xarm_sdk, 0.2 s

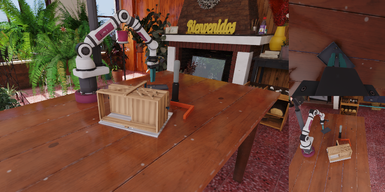R 114 445 48, 0 0 -100, -3 100 0, 11. Camera 954 -446 395, -67 65 -36, 69 72 -1
arm.set_servo_cartesian([114.4, 444.8, 47.5, -179.9, 0.1, -178.0])
arm.set_gripper_position(119)

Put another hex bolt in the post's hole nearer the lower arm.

arm.set_servo_cartesian([124.8, 445.5, 40.5, -180.0, -4.0, -178.5])
arm.set_gripper_position(113)
